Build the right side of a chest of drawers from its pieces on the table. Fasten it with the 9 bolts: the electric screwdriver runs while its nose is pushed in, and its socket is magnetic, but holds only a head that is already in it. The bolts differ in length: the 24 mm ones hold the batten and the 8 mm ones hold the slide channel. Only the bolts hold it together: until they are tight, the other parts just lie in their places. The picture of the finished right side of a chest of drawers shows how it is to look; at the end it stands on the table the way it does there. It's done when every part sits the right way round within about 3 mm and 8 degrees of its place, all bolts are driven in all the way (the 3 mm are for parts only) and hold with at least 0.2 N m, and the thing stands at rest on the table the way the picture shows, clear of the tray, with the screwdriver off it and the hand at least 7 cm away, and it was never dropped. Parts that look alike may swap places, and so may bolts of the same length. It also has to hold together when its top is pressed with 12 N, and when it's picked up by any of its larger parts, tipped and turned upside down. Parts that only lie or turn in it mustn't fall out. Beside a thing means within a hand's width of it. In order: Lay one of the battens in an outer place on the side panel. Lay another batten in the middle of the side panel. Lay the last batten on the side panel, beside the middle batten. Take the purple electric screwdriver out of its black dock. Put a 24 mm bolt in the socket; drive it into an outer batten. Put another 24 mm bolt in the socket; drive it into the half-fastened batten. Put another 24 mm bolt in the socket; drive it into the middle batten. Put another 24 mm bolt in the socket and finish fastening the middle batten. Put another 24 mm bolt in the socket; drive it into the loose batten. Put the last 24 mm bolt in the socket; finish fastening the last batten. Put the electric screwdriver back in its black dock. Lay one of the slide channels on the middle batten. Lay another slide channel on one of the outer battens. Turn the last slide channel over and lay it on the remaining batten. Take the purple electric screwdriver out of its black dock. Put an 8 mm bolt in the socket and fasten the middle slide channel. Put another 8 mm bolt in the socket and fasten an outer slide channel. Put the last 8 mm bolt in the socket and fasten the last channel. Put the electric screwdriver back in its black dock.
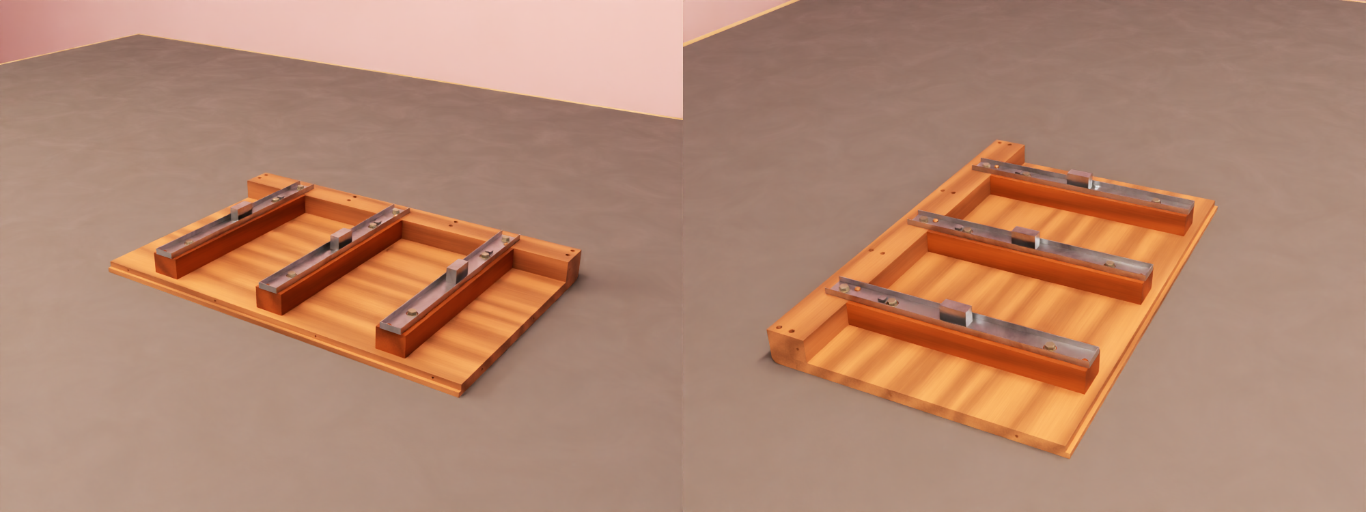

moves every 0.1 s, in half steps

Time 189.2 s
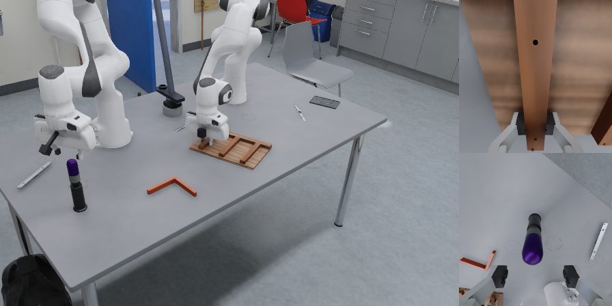C532 R386691538501600501404501529071e368585641 L492742648502600498589497454022e528606716

L500504500
L500504500
L500506500
L500506500
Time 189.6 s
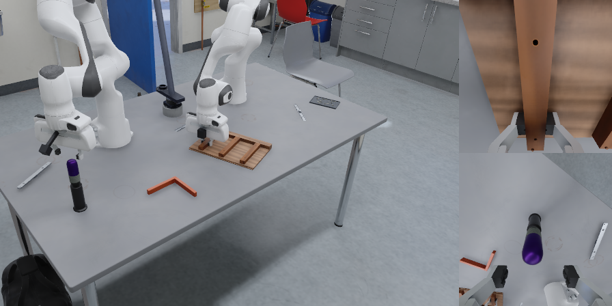C532 R386691538501600501404501529071e368585641 L492743649502600498589497454022e528607716

hold
hold
L500504500
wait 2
Le529510494
hold
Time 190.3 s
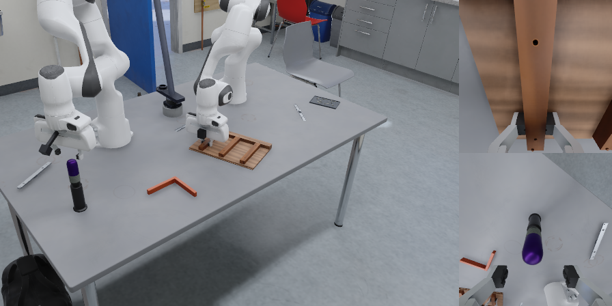C532 R386691538501600501404501529071e368585641 L492743649502600498589497454022e529607715

hold
hold
hold
hold
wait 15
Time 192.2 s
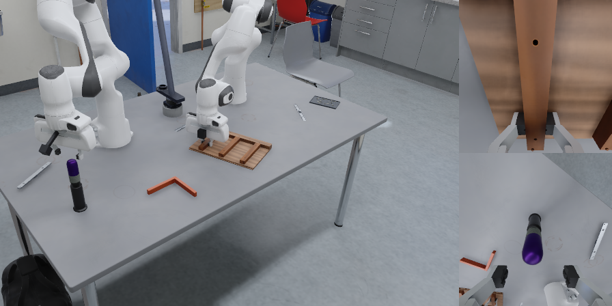C532 R386691538501600501404501529071e368585641 L492743649502600498589497455022e531608715

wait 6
L500502500
L500502500500500500516
hold
L500500500
hold
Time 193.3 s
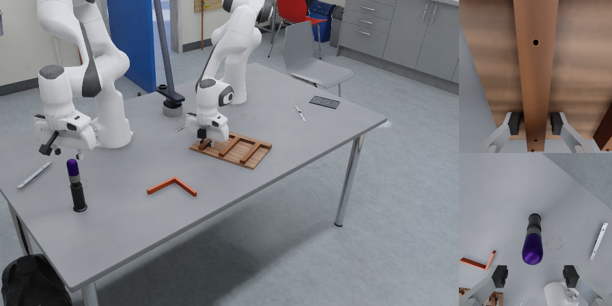C532 R386691538501600501404501529071e368585641 L492744649502600498589497454038e531608715

hold
L500492500
L500480500
L500466500
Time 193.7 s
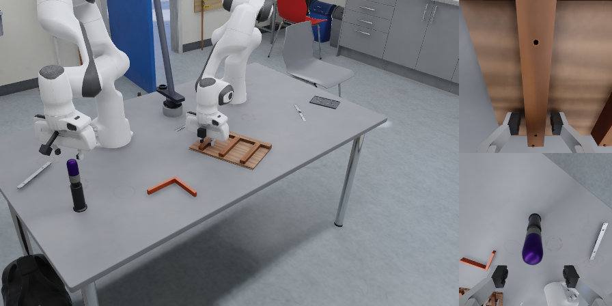C532 R386691538501600501404501529071e368585641 L492742649502600498589497455038e531607716

L500460500
L500464500
L500476500
L500488500
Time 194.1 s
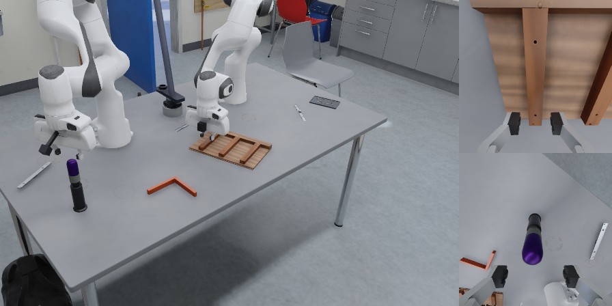C532 R386691538501600501404501529071e368585641 L492735649502600498589497455038e532603720

hold
hold
hold
Le530510495
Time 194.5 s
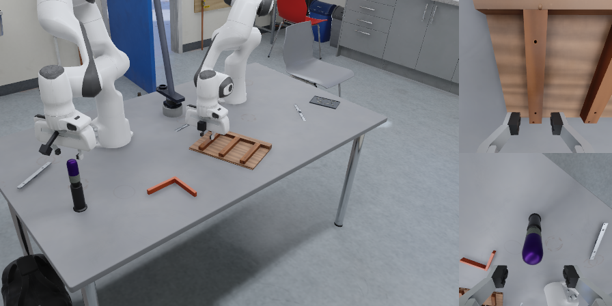C532 R386691538501600501404501529071e368585641 L492734649502600498589497454038e532602721

hold
hold
hold
hold
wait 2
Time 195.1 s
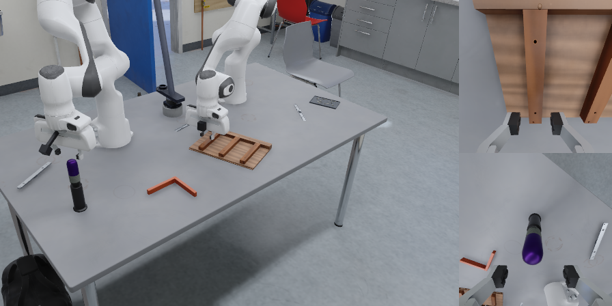C532 R386691538501600501404501529071e368585641 L492734649502600498589497455038e536604720

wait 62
R502504499
R503508500
R506514500501500502500
R506520500501500502482
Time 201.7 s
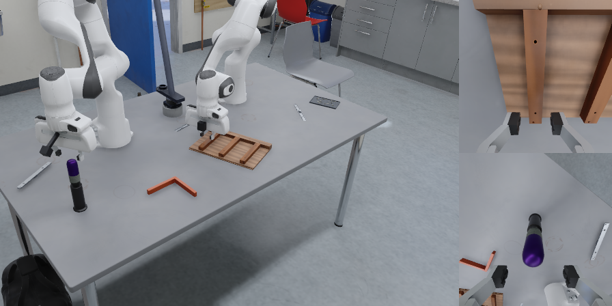C532 R387693538501600501404501529071e370585640 L492734649502600498589497455038e536604720

R506528500
R503534500
R503538500
R500540500
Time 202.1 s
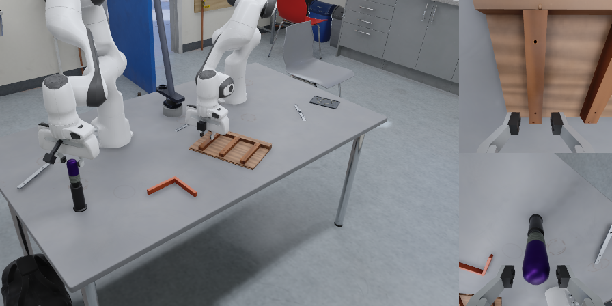C532 R388699538501600502404500529053e378584635 L492734649502600498589497455038e536604720

R499534498
R499526498
R500522500
R503512500500500500460 L500500500
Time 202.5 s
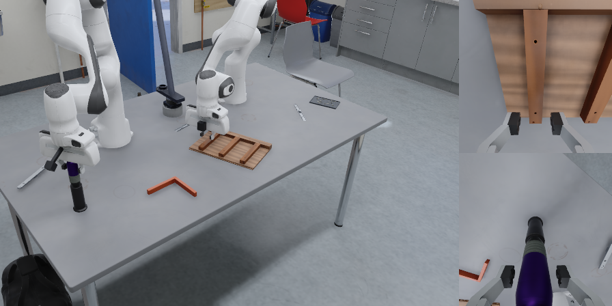C532 R387706538501600502404500529053e377586631 L492734649502600498589497455038e536604720

R500504500500500500460
R500502500500500500460
R500500500500500500460
R500500500500500500465
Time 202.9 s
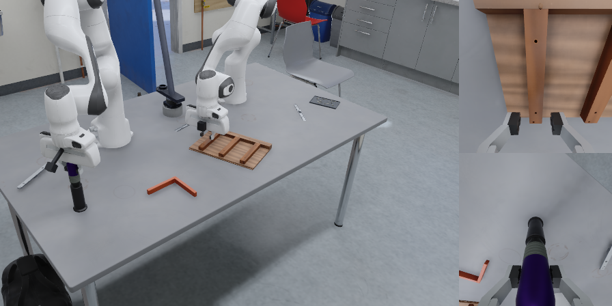C532 R387706538501600502404500529035e376586631 L492734649502600498589497455038e536604720

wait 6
Re661494496
Re661494496
Re661494496
Re661494496
Re661494496
Re661494496
Re661494496
Re661494496
Re661494496
Re661494496
Re661494496
Re661494496
Re661494496
Re661494496
Re661494496
Re661494496
Re661494496
Re661494496
Re661494496
Re661494496
Re661494496
Re661494496
Re661494496
hold
L501498502500498500472
L510496505500492500500
L520492511500482500500
